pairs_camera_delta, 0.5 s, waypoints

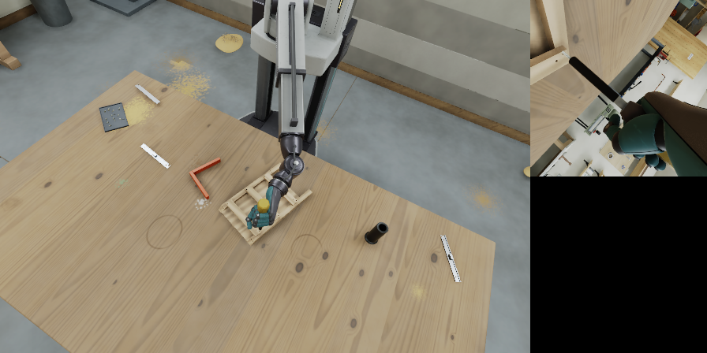R -65 136 850, -94 31 -16, 34 87 -34, 0, tips 36 65 102, 19 31 73, 5 28 74, -8 26 68, -20 27 69. Base. Camera 943, 7 -54 -84

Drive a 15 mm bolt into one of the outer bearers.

position x=+0 y=+0 z=-1 rotation rx=+0.0 ry=+0.2 rz=-0.1 thumb thumb_x=-2 thumb_y=+4 thumb_z=-2 index index_x=+1 index_y=-2 index_z=-5 middle middle_x=+0 middle_y=+0 middle_z=+0 ring ring_x=-1 ring_y=+2 ring_z=-11 little little_x=+3 little_y=+1 little_z=-15 | base forward=+0 left=+0 turn_left=+0.0
